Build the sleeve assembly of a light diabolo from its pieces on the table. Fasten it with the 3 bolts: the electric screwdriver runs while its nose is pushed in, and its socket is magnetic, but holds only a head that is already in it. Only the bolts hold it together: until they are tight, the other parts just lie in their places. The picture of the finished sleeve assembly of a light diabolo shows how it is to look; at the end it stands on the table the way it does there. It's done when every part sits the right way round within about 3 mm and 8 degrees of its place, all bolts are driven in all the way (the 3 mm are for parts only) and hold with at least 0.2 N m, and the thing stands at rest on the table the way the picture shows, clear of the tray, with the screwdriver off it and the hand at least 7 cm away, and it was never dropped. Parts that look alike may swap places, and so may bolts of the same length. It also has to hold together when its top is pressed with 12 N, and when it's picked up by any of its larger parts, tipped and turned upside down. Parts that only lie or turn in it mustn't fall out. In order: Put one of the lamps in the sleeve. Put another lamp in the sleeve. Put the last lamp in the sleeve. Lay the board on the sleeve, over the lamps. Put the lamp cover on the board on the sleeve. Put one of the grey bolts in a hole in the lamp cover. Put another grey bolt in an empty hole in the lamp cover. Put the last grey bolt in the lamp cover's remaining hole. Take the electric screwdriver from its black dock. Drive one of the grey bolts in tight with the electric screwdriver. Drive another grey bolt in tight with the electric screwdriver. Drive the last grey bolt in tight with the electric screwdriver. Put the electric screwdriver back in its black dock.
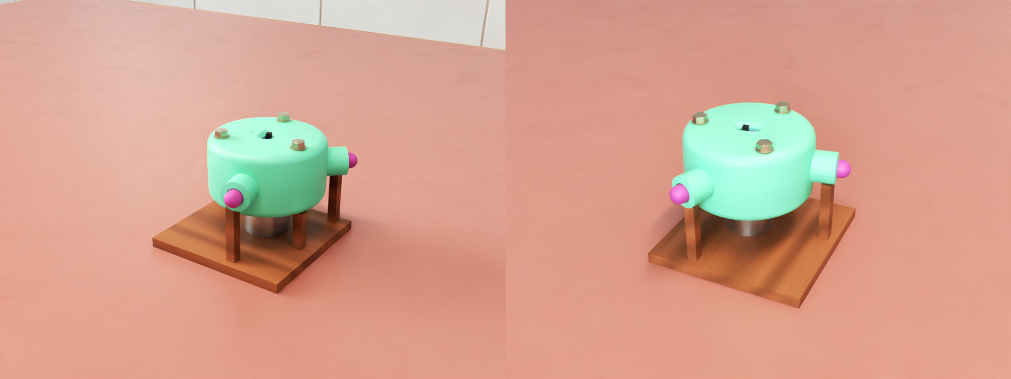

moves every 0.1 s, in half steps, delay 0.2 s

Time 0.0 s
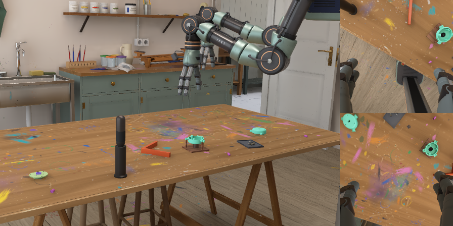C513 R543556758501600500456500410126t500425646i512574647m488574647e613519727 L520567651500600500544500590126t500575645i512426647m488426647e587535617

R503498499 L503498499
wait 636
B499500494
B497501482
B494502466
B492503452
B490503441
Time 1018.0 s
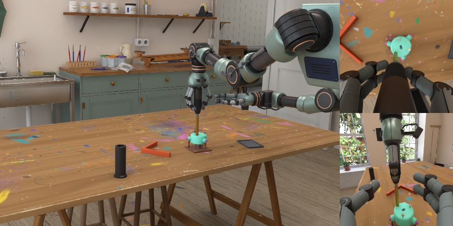C513 R556589712405500467467500595057t500462645i512537647m488537647e658577668 L530594702501600502594498533026t500521645i512478646m488479646e564548630

L503500499
hold
hold
hold
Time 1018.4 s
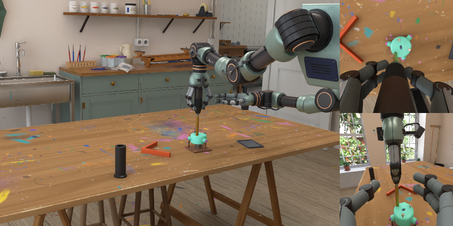C513 R556589712405500467467500595057t500462645i512537647m488537647e658577668 L531594703501600501594499533026t500522645i512479647m488479646e564547631

hold
hold
hold
hold
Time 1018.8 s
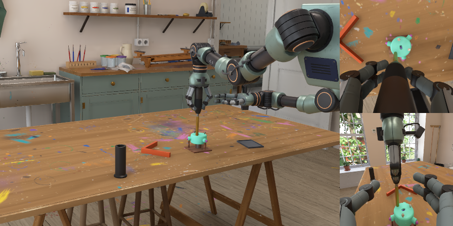C513 R556589712405500467467500595057t500462645i512537647m488537647e658577668 L531594703501600501594499533026t500521645i512479647m488479646e565547631

hold
hold
hold
hold
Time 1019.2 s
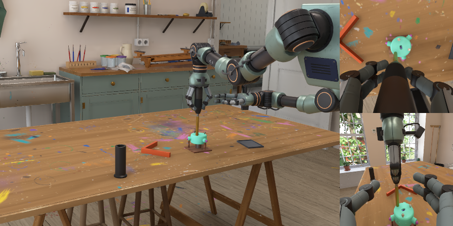C513 R556589712405500467467500595057t500462645i512537647m488537647e658577668 L531594703501600501594499533026t500521645i512479647m488479646e565547631

hold
hold
Li500503499
hold
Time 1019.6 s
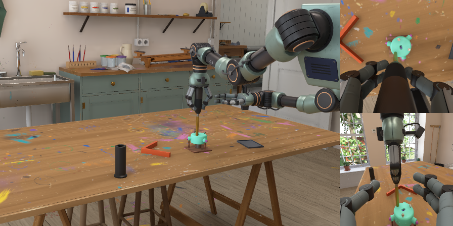C513 R556589712405500467467500595057t500462645i512537647m488537647e658577668 L531594703501600501594499533026t500521645i512479647m488479646e565547631

hold
hold
hold
hold
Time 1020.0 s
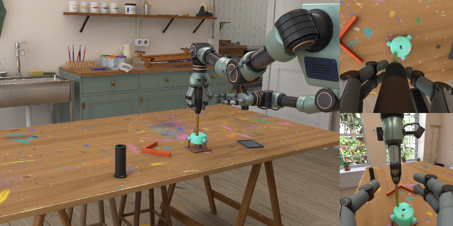C513 R556589712405500467467500595057t500462645i512537647m488537647e658577668 L531594703501600501594499533026t500521645i512479646m488479646e565547631

hold
hold
hold
hold
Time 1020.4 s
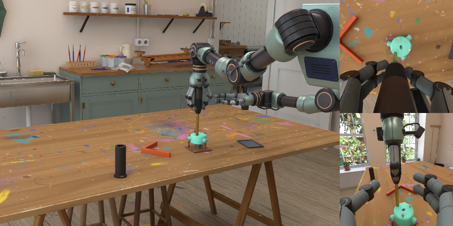C513 R556589712405500467467500595057t500462645i512537647m488537647e658577668 L531594703501600501594499533026t500521645i512479646m488479646e565547631

hold
hold
hold
hold
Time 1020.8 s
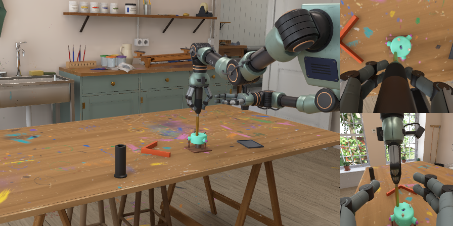C513 R556589712405500467467500595057t500462645i512537647m488537647e658577668 L531594703501600501594499533026t500521645i512479646m488479646e565547631

hold
hold
hold
hold
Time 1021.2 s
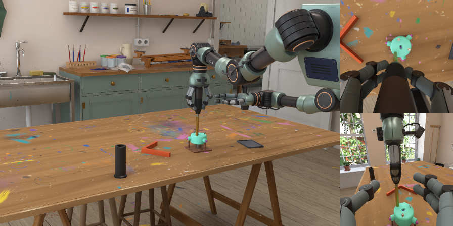C513 R556589712405500467467500595057t500462645i512537647m488537647e658577668 L531594703501600501594499533026t500521645i512479646m488479646e565547631

hold
hold
hold
hold
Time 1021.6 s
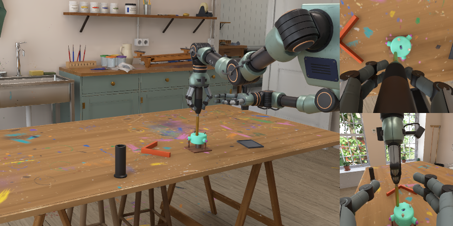C513 R556589712405500467467500595057t500462645i512537647m488537647e658577668 L531594703501600501594499533026t500521645i512479646m488479646e565547631

hold
hold
hold
hold
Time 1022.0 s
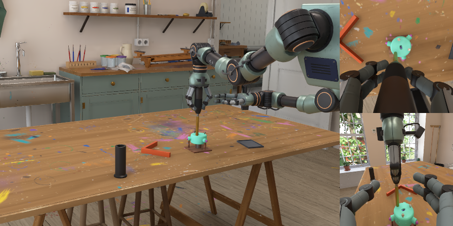C513 R556589712405500467467500595057t500462645i512537647m488537647e658577668 L531594703501600501594499533026t500521645i512479646m488479646e565547631

hold
hold
hold
hold
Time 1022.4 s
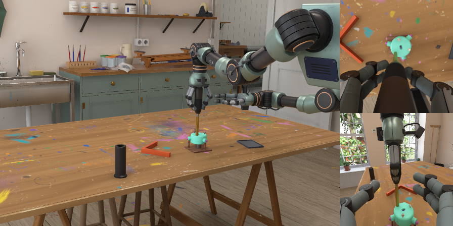C513 R556589712405500467467500595057t500462645i512537647m488537647e658577668 L531594703501600501594499533026t500521645i512479646m488479646e565547631

hold
hold
hold
hold
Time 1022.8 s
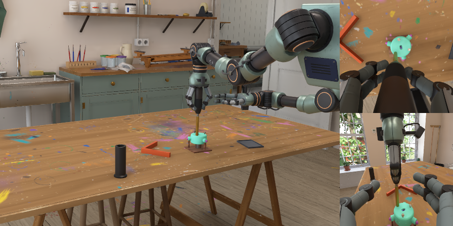C513 R556589712405500467467500595057t500462645i512537647m488537647e658577668 L531594703501600501594499533026t500521645i512479646m488479646e565547631

hold
hold
hold
hold
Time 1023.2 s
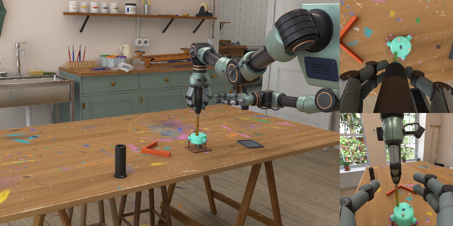C513 R556589712405500467467500595057t500462645i512537647m488537647e658577668 L531594703501600501594499533026t500521645i512479646m488479646e565547631

hold
hold
hold
hold
